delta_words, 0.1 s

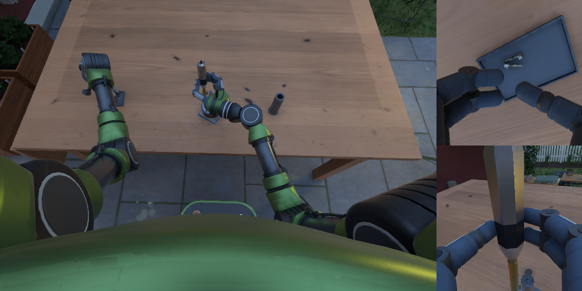R -53 623 494, -43 12 89, 90 -2 44, 22, tips 0 -19 144, 12 20 146, -12 20 145. L -467 777 537, 0 100 0, -87 0 49, 11, tips 0 15 129, 12 -14 131, -12 -13 130. Base. Camera 825, 0 93 36, 100 0 0

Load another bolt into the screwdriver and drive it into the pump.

R down 4 tipaway 0 close 15t500522490i500479491m500479491 L right 0 open 1t500500500i500500500m500500500 B500500500
